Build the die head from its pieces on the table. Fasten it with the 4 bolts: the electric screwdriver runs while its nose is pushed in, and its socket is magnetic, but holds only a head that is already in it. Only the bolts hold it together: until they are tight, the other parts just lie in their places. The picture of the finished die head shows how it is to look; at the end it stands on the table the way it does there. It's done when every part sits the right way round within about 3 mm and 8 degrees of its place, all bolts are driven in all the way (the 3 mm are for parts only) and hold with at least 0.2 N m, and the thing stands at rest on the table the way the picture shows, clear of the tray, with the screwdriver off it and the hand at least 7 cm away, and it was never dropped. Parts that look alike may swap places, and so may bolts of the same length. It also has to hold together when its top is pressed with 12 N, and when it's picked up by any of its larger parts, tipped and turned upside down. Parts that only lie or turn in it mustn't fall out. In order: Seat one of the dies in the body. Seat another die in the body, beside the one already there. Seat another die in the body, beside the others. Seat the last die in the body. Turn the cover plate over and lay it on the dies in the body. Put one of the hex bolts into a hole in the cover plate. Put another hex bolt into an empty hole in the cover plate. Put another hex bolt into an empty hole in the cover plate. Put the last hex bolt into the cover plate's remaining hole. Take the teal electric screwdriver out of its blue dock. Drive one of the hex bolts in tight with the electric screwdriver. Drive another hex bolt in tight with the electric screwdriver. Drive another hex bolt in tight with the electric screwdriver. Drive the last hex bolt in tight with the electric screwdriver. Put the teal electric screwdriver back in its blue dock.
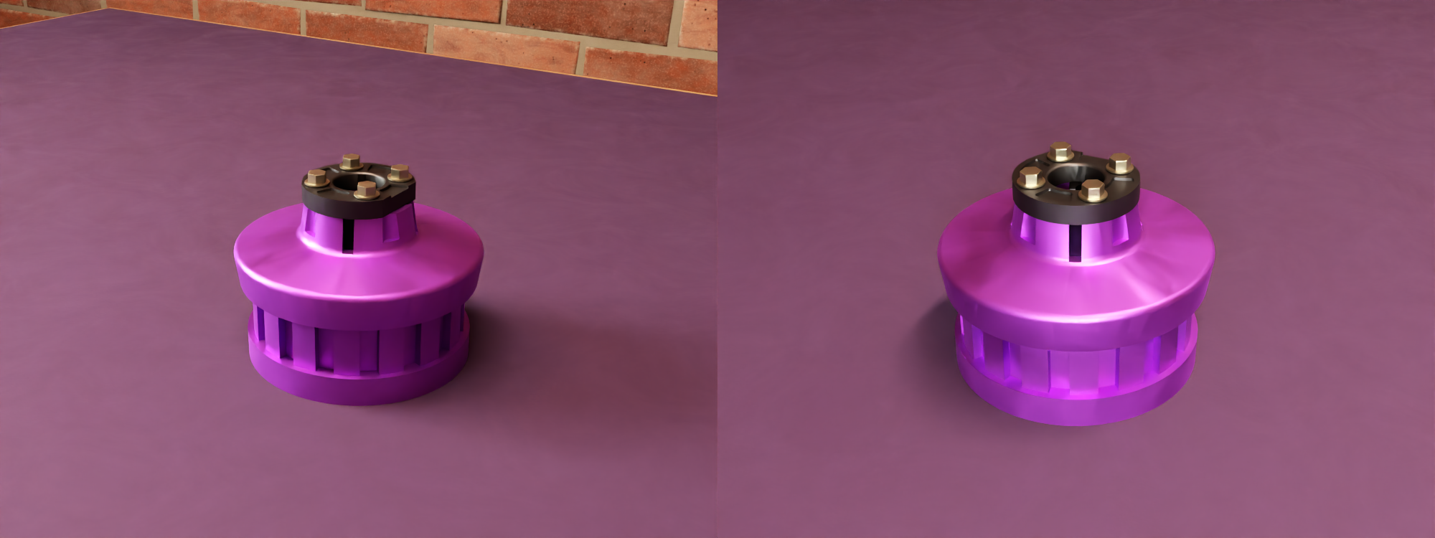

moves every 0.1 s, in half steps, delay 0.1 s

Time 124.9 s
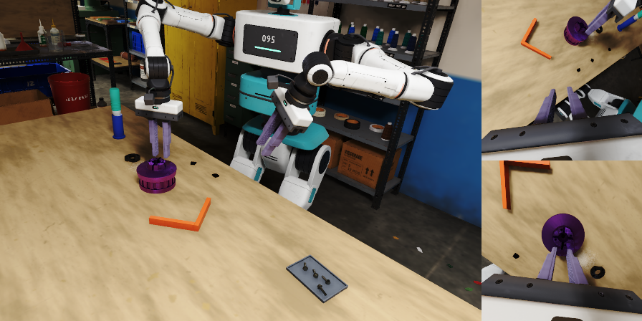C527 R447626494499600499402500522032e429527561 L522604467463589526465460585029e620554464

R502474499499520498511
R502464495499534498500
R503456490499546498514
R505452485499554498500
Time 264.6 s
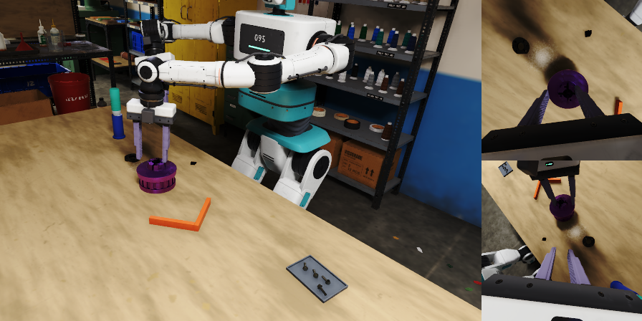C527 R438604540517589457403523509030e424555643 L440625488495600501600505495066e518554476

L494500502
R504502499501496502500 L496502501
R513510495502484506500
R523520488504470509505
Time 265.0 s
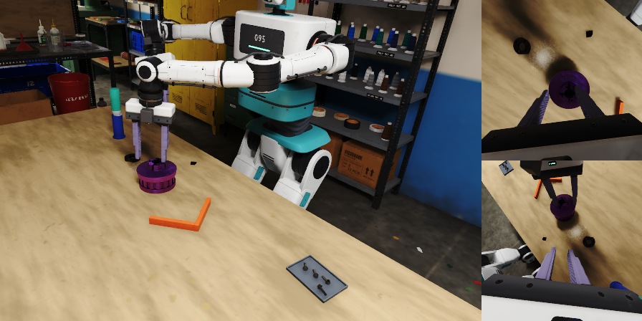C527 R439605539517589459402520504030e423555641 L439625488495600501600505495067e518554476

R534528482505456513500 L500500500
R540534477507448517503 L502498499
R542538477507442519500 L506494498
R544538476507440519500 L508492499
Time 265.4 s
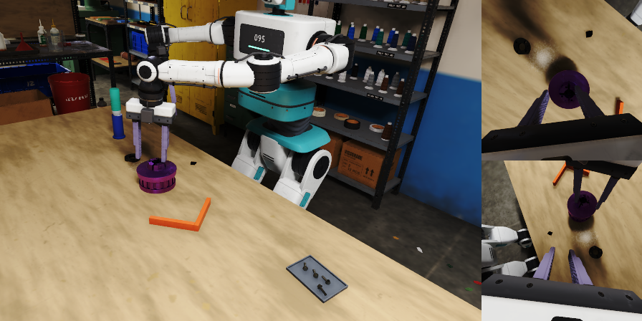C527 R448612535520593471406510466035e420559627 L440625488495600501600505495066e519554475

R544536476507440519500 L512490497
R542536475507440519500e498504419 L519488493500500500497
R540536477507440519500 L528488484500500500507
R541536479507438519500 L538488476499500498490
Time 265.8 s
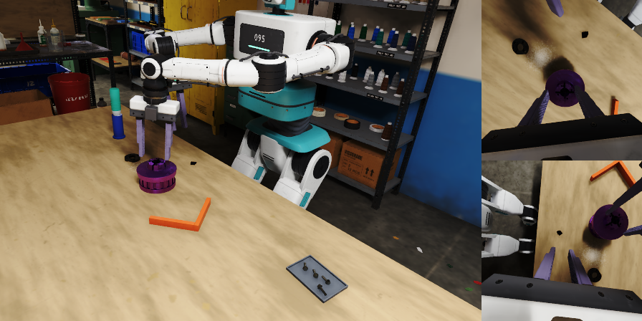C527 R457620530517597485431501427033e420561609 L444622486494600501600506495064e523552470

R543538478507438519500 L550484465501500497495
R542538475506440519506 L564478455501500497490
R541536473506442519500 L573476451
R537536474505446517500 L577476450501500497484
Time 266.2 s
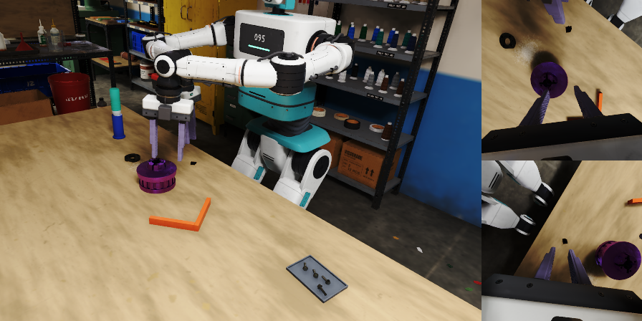C527 R466629524507600497472499404034e424563591 L458618477495600501600505495063e536550460

R527540483504460511500 L578474447
R516542491502476506497 L576474448499500498478
R507540495501490502500 L576474448499500496500
R502532499499498503500 L576472448500500496483
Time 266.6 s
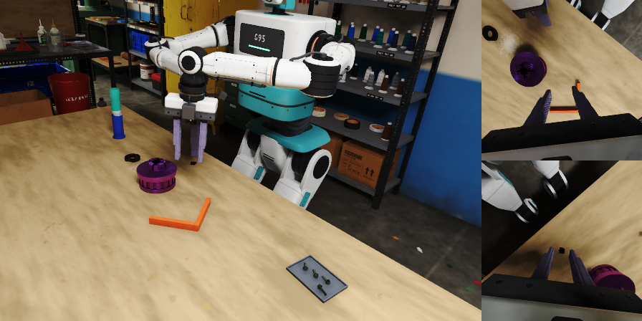C527 R470638522501600500494500400036e428566583 L475612465496600500600504495041e553547452

R500516500 L575472446
R500502500500500500500 L574474447501500497496
L566478454
R500500500 L554482463
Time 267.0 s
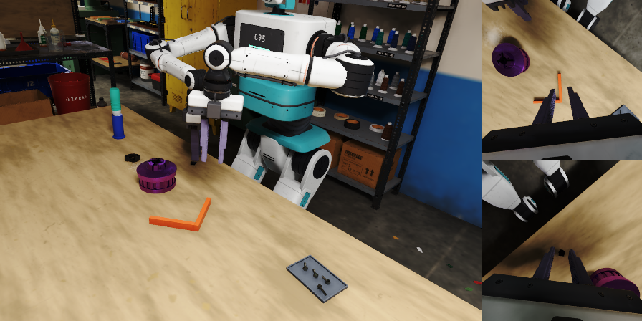C527 R470640522500600500494500400036e428566583 L491606454497600501600503495032e569545449

L540486471499500496500
L527490481
L512496491
L503500497500500500503
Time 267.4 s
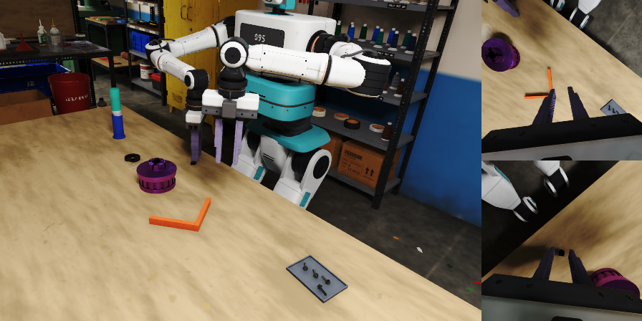C527 R470640522500600500494500400036e428567583 L497604449498600501600502495032e575545448

L500500500
hold
hold
L500500500500500500495
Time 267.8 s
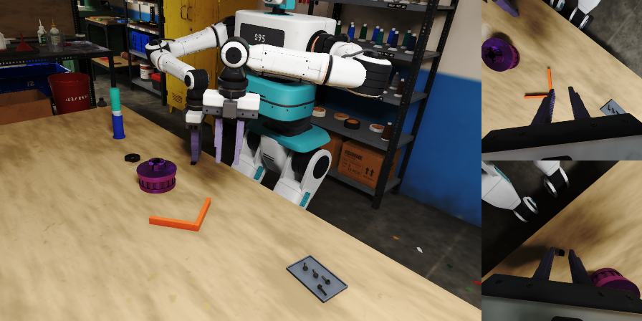C527 R470640522500600500494500400036e428567583 L497604449498600501600502495035e575545448

hold
hold
L500500500500500500505
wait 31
R500504500500500500494
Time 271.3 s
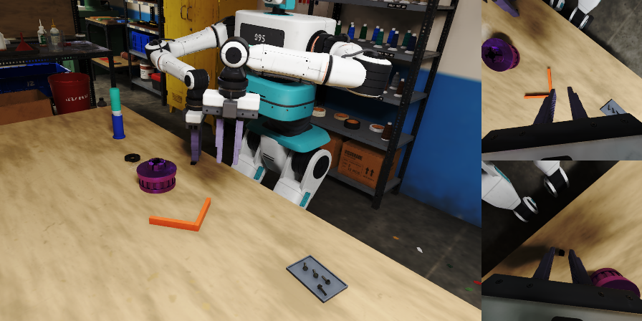C527 R470640522500600500494500400036e428567583 L497604449498600501600502495030e575545448

R499514498
R499522498500500500492
R500522500
R500518500
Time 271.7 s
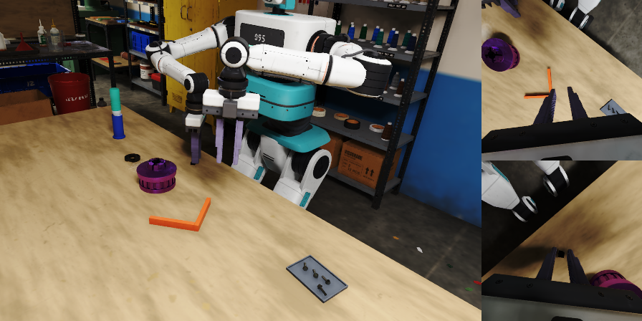C527 R470644522500600500494500400028e429568583 L497604449498600501600502495030e575545448

R502516499
R502512499
R500506500
hold
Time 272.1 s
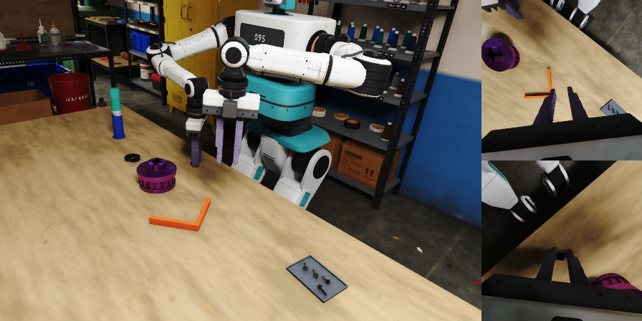C527 R470646521500600500494500400028e429570583 L497604449498600501600502495030e575545448

R500502500500500500488
hold
hold
hold
R500502500500500500492
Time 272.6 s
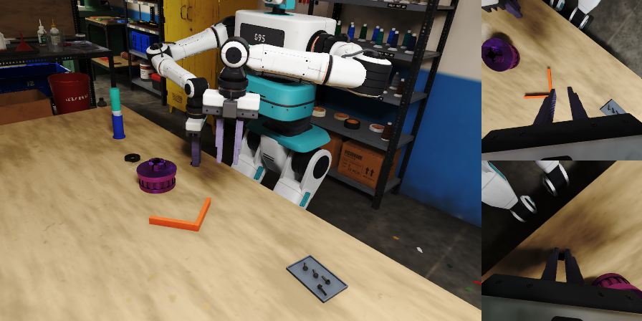C527 R470646521500600500494500400017e429570583 L497604449498600501600502495030e575545448

hold
hold
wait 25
R500496500 L497500503500496500500
R498480501499502498500 L490494517500484500500
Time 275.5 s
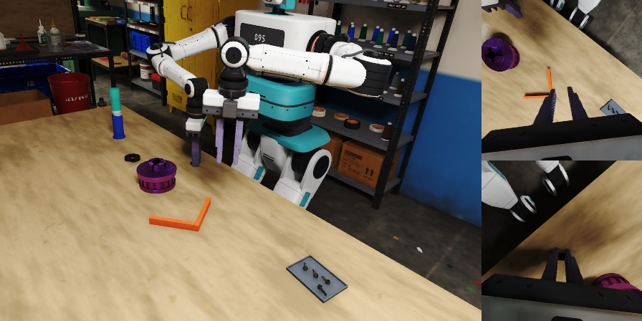C527 R470646521500600500494500400016e429570583 L497604449498600501600502496030e575545448

R498464501500506494500 L483490533500470500503
R498464501503514486500 L474486549502456499500
R499470498504522479500 L468482560502444499496
R500478496504528473500 L462480567500436500500
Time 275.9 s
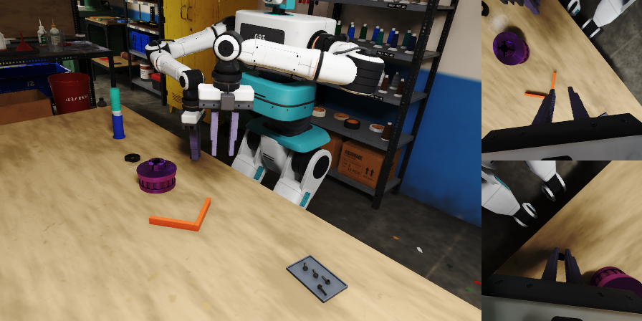C527 R470639521510599501483502401016e427568586 L492601459498600501596501529033e568543449

R500482496504530468500 L459480570500434500491e448480510
R499482496504530468500 L461480569502432499500
R500482496504532468500 L461480569502432499500
R500482494504532468500 L458478568500432500500
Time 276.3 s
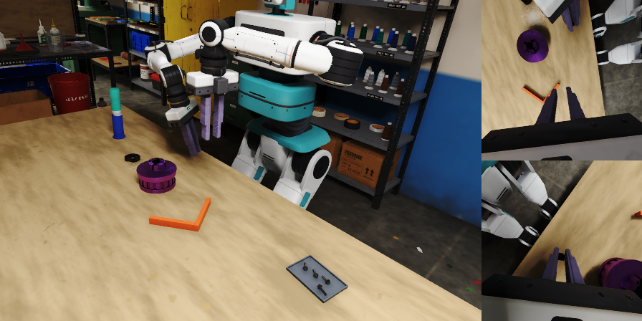C527 R471635520534594499462513408016e425570592 L483596474499600500569501572024e556539452

R500482494504532468500 L459478570500432500497
R499482492504532468500 L460478572503432501507
R499480492506530467500 L462480571503432501500
R499480492504530468500 L461480569500432500500
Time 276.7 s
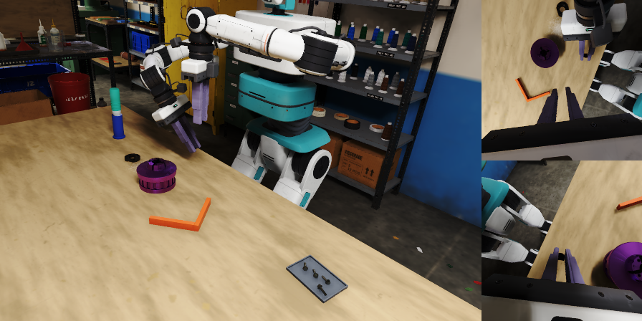C527 R470631519553584493448526419016e425573597 L475592487499600500530500595021e545536456

R499480492504532468500 L461480569500432500500
R499480492504532468500 L461480569501434502500
R498480490504532468500 L465486564501440502500e455476539
R496480491504532468500 L474506547502454499500
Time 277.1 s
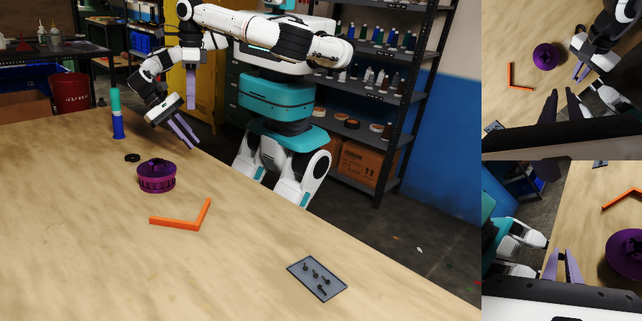C527 R470626517569570481438543434016e425577603 L467588502499600500479500598021e533532464

R494478491504532468500 L483520528500472500500
R494478490504532468500 L493528514501488502500
R496478489504532468500 L497524503501496502500
R494478490504530468500 L499514498
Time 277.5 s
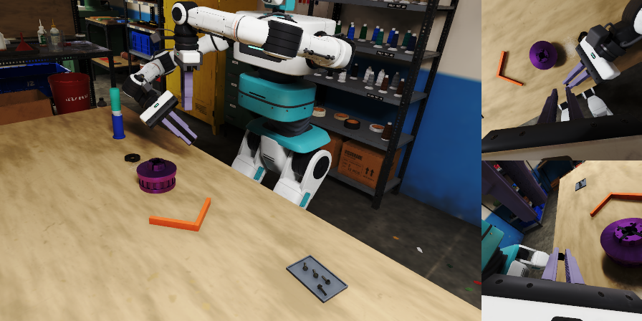C527 R469621514578550462437563455016e427582613 L464593508499600500461500592021e527532469

R492480490504530468500
R491480488504532466500e509512539
R489478489504532466500
R489478489504532468500
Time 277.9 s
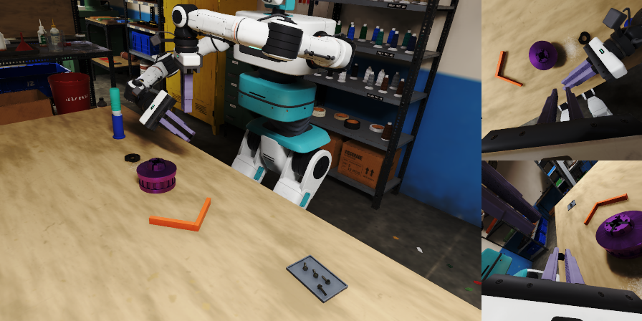C527 R467616512577532445447580472016e429585622 L464593508499600500461500592021e527532468

R489480489506532467500
R487478490504532468500
R486478491504532468500
R485478489504532468500
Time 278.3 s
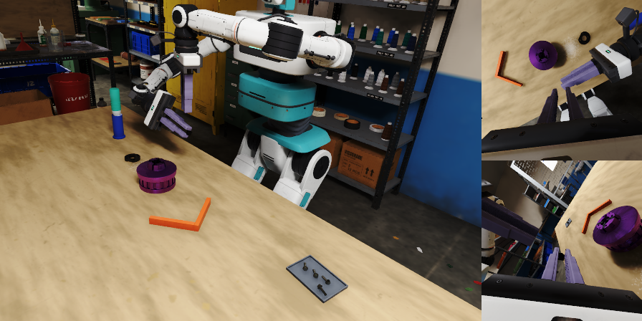C527 R464611509567517428463592487016e432588631 L464593508499600500461500592021e527532468

R485480489504532468500
R486482491504530468500
R486482493504530468500
R486482493503528471500
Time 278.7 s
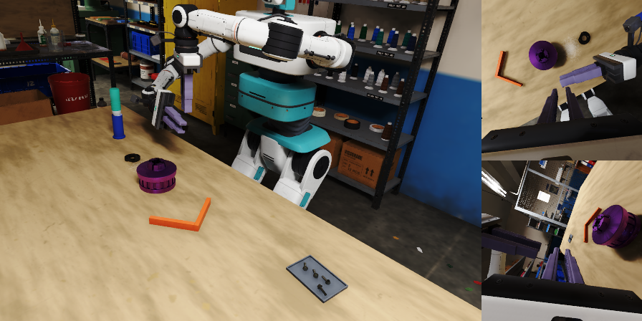C527 R461606507551505414485599497016e436590638 L464593508499600500461500592021e527532468

R485486495504524477500
R490490496502518484500
R493494499502512488500
R497498499500506494500
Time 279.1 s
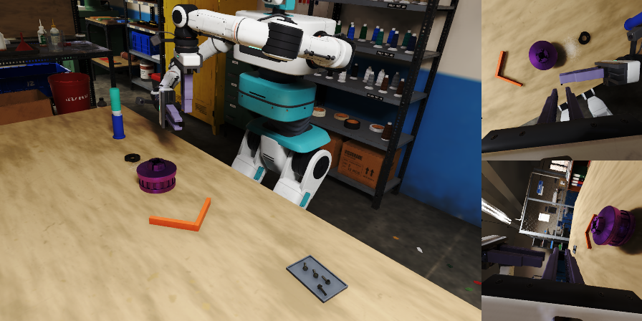C527 R459604506538501408499600501016e439592643 L464593508499600500461500592021e527532468

hold
R500500500500500500500
hold
hold
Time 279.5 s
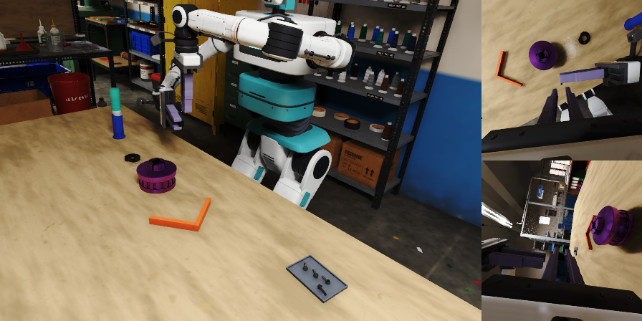C527 R458604506537500407500600501016e439592643 L464593508499600500461500592021e527532468

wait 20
L500504500500500500503
L501518502
L499532503500500500496
L498532501
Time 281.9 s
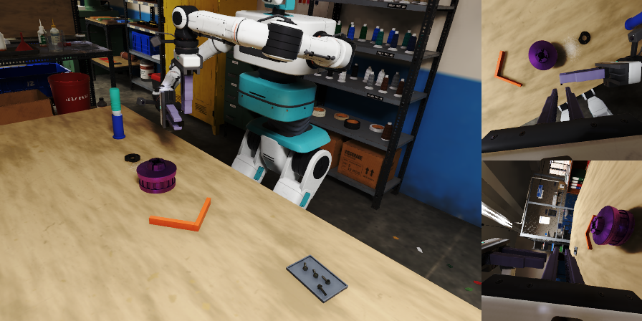C527 R458604506537500407500600500016e439592643 L464596508499600500461500592021e527534468

L498526501502500499493
L500524500
L500520500
L500510500
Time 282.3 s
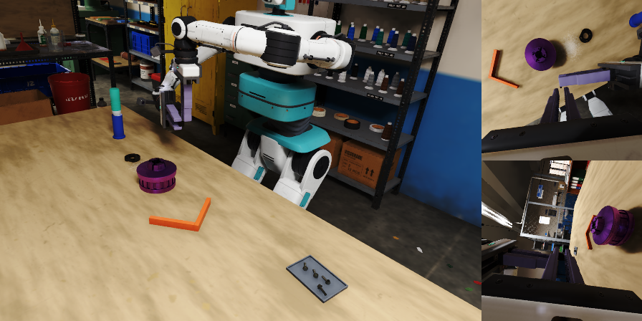C527 R458604506537501407500600501016e439592643 L464601508500600501461499592014e527536468

hold
L500500500501500502494
hold
hold
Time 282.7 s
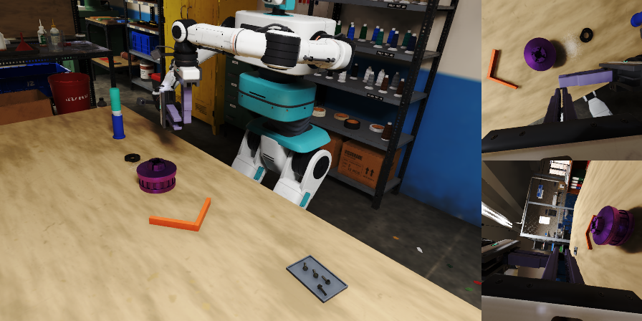C527 R458604506537500407500600500016e439592643 L464603508499600501461499592006e527537467

L500500500499500498495
hold
hold
hold
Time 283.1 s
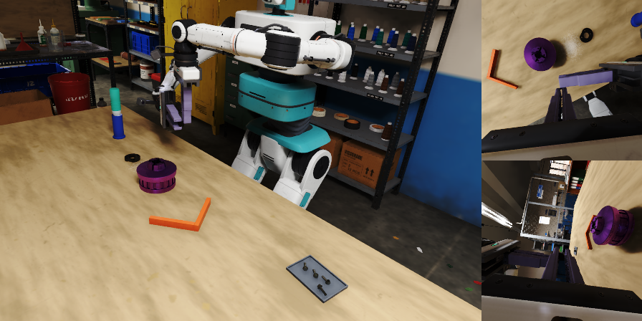C527 R458604506537501407500600501016e439592643 L464603508500600500461499592004e527537468

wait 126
R500500500500500500515
R500500500500500500512
hold
hold
hold
hold
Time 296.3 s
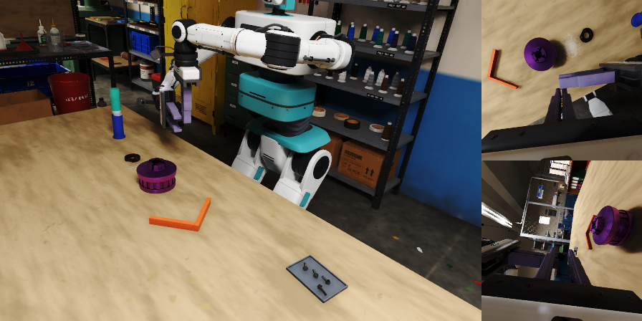C527 R458604506537501407500600501028e439592643 L464603508500600501461499592004e527537468

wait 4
R498500505
R494498517
R489498530500500500504
R486500536
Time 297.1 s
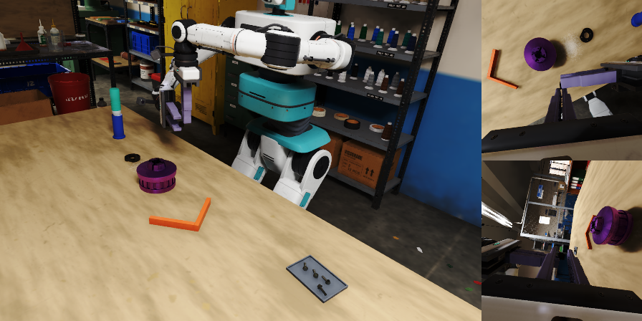C527 R458603508537501407500600501028e439591644 L464603508500600501461499592004e527537468

R489500530 L497500497500508500500
R490500523 L491504488500522500500
R494500517501498504500 L487508479501540502500
R494500513504496509500 L484510472501554502500
